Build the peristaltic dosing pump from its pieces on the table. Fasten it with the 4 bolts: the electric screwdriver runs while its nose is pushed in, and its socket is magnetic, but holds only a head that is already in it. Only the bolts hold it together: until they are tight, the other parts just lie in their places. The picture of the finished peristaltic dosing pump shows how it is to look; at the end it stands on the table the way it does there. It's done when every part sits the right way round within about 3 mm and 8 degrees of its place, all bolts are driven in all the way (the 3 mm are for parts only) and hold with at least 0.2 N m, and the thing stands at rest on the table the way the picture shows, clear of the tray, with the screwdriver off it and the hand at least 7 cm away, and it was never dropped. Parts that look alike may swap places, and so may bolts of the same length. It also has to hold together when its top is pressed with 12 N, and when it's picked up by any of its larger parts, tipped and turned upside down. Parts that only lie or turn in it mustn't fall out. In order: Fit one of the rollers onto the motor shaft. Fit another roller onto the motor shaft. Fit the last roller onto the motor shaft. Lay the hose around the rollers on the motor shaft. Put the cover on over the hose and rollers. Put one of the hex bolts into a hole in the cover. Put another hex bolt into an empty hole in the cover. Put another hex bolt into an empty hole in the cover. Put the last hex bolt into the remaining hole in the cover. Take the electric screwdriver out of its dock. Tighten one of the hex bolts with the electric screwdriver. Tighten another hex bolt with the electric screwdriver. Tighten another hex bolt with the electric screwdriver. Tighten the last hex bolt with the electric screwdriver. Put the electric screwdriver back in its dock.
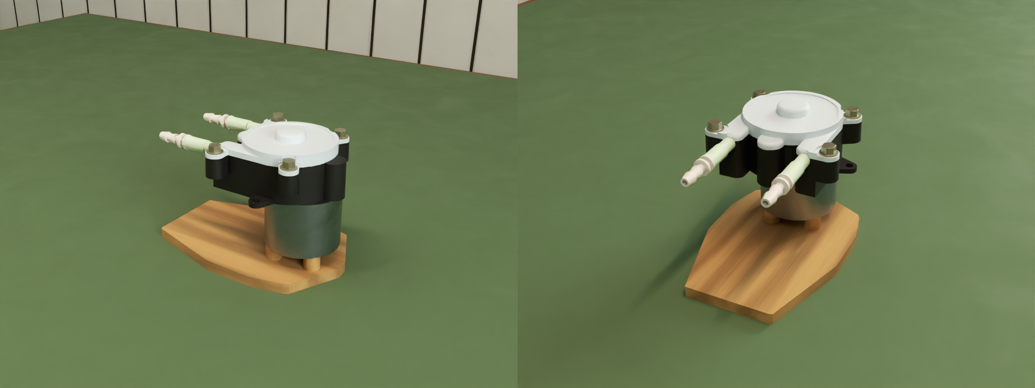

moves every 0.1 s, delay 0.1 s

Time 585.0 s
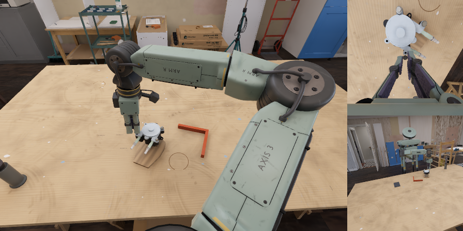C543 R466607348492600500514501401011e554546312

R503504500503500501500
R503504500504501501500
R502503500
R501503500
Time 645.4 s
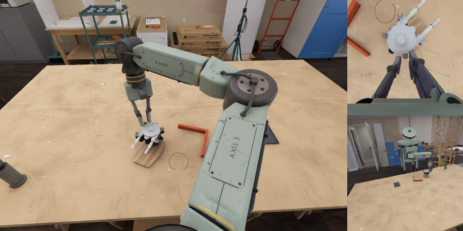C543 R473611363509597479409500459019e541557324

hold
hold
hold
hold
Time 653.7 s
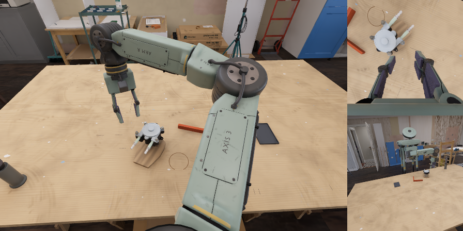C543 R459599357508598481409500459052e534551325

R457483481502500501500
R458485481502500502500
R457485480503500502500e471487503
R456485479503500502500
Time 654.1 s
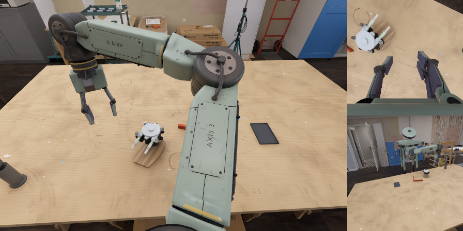C543 R439591347507599486409500459060e519545328

R457486479502500502500
R457487481502500501500
R456487482503500501500
R455489480503500502500
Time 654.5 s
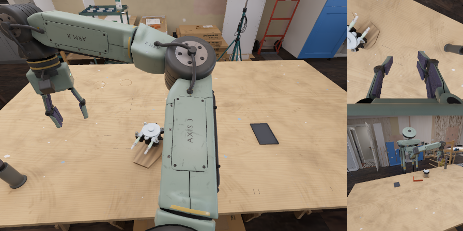C543 R422586339506599488409500459060e508542328

R456490480503500502500e464491495
R456491480502500502500
R456492479502500502500
R455493479503500502500
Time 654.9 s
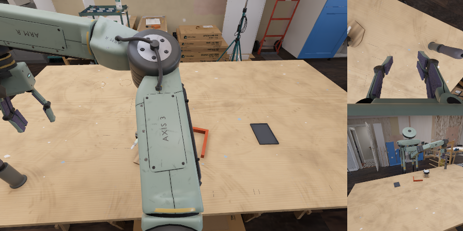C543 R404582330504600492409500459060e492538326

R455493480503500502500
R455494480503500502500e457507491
R456496480503500502500
R458499481503500501500
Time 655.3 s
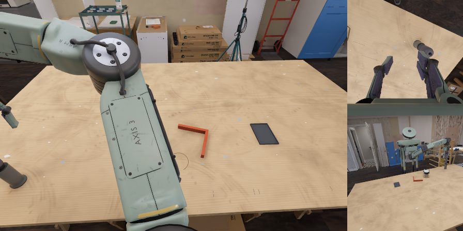C543 R384579321502600496409500459060e474538322

R464500484503500501500
R473501488
R484501494
R492501497501500501500
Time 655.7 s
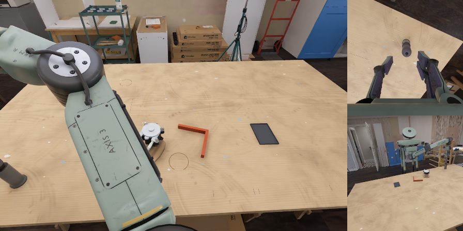C543 R371579315501600499409500459060e458540315

hold
hold
hold
hold
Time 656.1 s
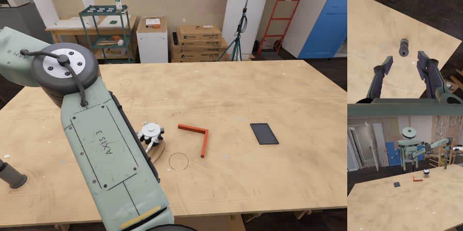C543 R369579314500600500409500459060e457540314

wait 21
R500502500
R501504500
R502508499
R502511499
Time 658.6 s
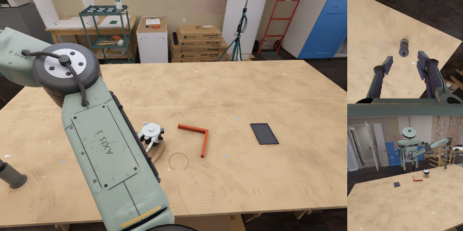C543 R370580314500600500409500459060e457540315

R502515498
R502517499500500501486
R503520499
R502521500
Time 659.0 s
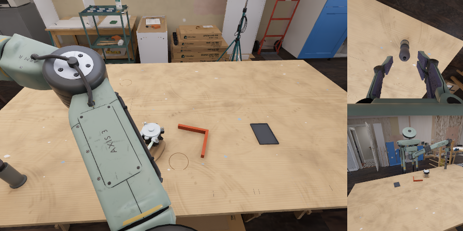C543 R371586314500600500409500459058e459543317

R501522500
R500523501
R500523501
R499523500
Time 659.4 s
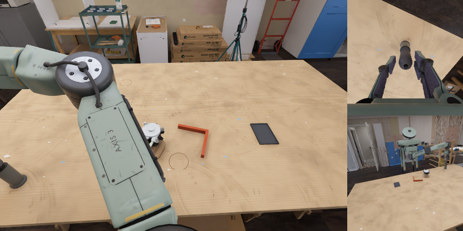C543 R371597314500600500409499459046e461548320

R500521499
R500520500
R500514500
R500509500
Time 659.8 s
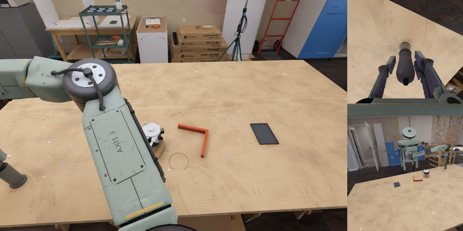C543 R371606314500600500409500459046e461551322

R500504500
hold
hold
R500500500500500500469
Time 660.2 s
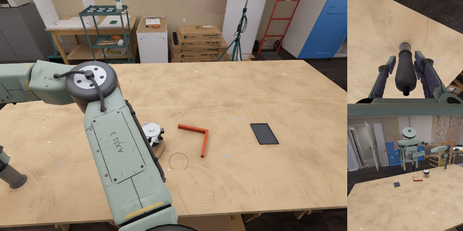C543 R371607314499600500409499459046e461552322

hold
hold
hold
hold
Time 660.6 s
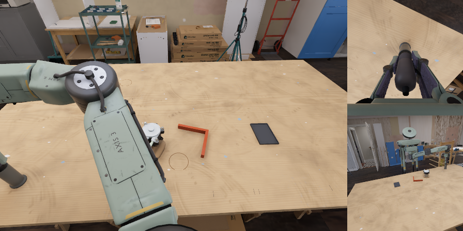C543 R371607314499600500409499459031e461552322

hold
hold
hold
hold
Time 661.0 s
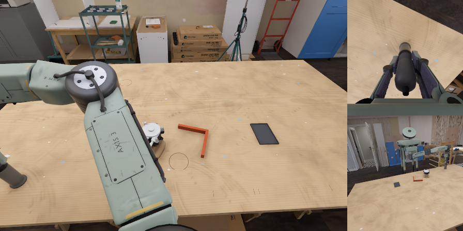C543 R371607314499600500409499459031e461552322

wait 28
R500499500
R500496500
R500490500
R500484500
R500478499
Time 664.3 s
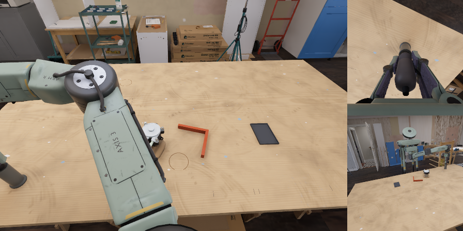C543 R371606314500600500409499459031e461551322

R500474499
R500472500
R500473500
R500474500
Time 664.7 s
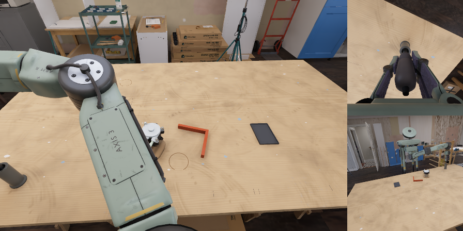C543 R371595314499600500409499459031e461547320

R503475501
R508477505
R516481509
R526487514
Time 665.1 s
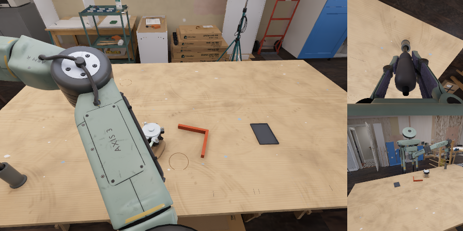C543 R373585315499600500409499459031e461543318

R536492517
R542495519
R544498520
R544500521e543497510
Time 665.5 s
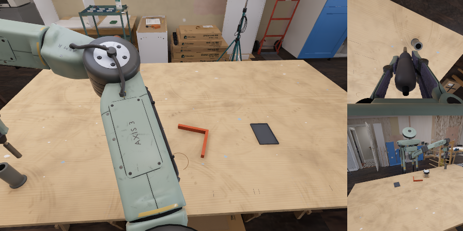C543 R389581323499600500409499459031e480540324

R544500521499500499500
R544499520
R545499521
R546498522
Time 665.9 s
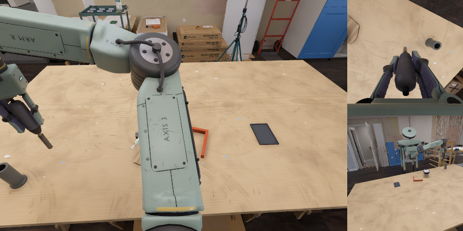C543 R408582332499600500409499459031e498540328

R547497522
R546497521
R546498522
R545499521e537503493
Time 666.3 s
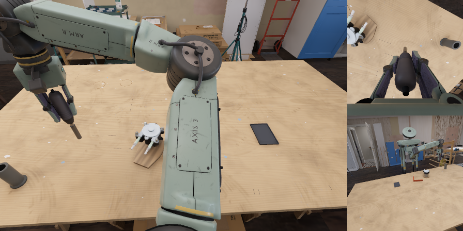C543 R425581341499600500409499459031e512542327

R545499521
R545499521
R545499522
R544499522
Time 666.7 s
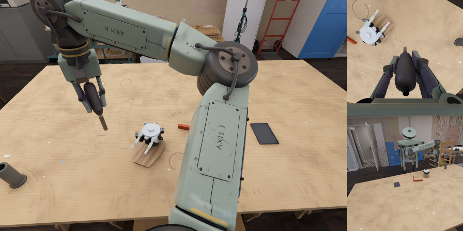C543 R444580350499600499409499459031e528543325

R545499522
R542499520
R538500518
R529500514
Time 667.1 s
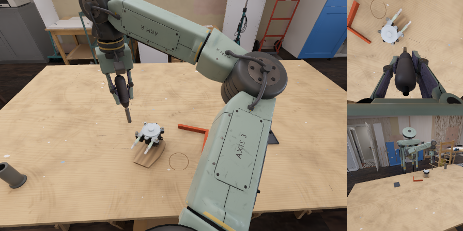C543 R465580360499600499409499459031e542547320

R520499510
R511498505
R506499502
hold
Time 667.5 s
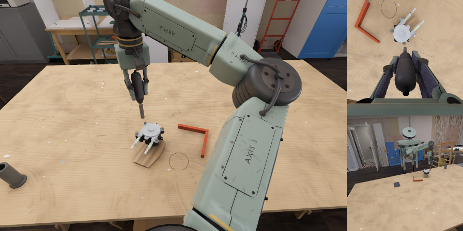C543 R473580364499600499409499459031e545548319

hold
hold
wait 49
R500500499
R501500498
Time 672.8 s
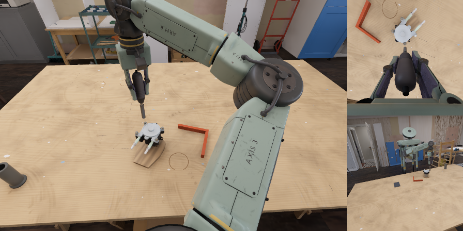C543 R473580364499600500409499459031e545548319

R502501496
R502502495
R502502495
R502502496
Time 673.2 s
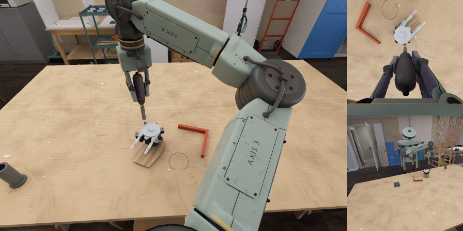C543 R473581363499600500409499459031e547549318

R502502496
R502502497
R501502498
R500503499
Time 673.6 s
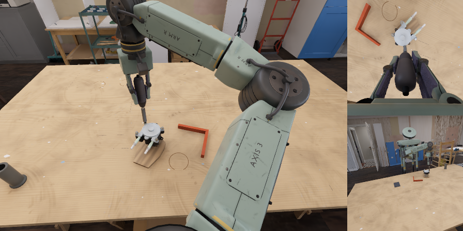C543 R474583361499600500409499459031e548550317

R500502500
R501501501
hold
R501501501
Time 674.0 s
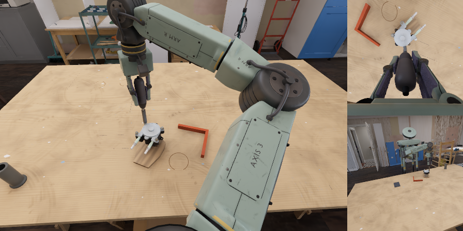C543 R474583361499600499409499459031e548550317

hold
R500502501
R500503501
R500504500e502498498
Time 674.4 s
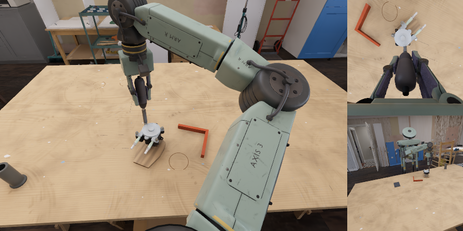C543 R474584361499600499409499459031e548550318

R500504500
R500504500
R500505501
R500506501
